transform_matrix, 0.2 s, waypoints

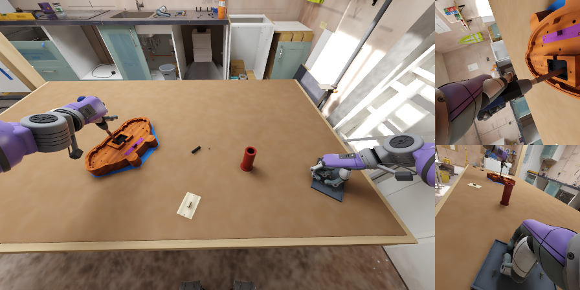R 419 -369 765, -25 16 -96, 56 83 0, 4, tips 17 34 107, 18 61 108, 6 44 74, -10 40 66. L 609 451 935, 60 72 -34, -77 64 1, 0, tips 65 -96 79, 22 -41 83, 5 -37 76, -11 -30 62. Base. Head 0 50. Camera 179 0 1254, 64 0 -77, 0 -100 0
right matrix: -0.789 0.563 -0.245 0.419 0.539 0.827 0.162 -0.369 0.294 -0.005 -0.956 0.765; gripper: 0.004; thumb: 0.017 0.034 0.107; index: 0.018 0.061 0.108; middle: 0.006 0.044 0.074; ring: -0.010 0.040 0.066
left matrix: -0.225 -0.767 0.601 0.609 -0.253 0.642 0.724 0.451 -0.941 0.011 -0.338 0.935; gripper: 0.000; thumb: 0.065 -0.096 0.079; index: 0.022 -0.041 0.083; middle: 0.005 -0.037 0.076; ring: -0.011 -0.030 0.062
base: 0.000 0.000 0.000
head: 0.000 0.871

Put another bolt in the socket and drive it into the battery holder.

right matrix: -0.789 0.564 -0.245 0.420 0.540 0.826 0.162 -0.370 0.294 -0.004 -0.956 0.760; thumb: 0.017 0.034 0.106; index: 0.017 0.060 0.108
left matrix: -0.228 -0.767 0.600 0.609 -0.256 0.642 0.723 0.451 -0.939 0.011 -0.343 0.936; thumb: 0.064 -0.096 0.080; index: 0.022 -0.040 0.079; middle: 0.005 -0.038 0.071; ring: -0.011 -0.033 0.057
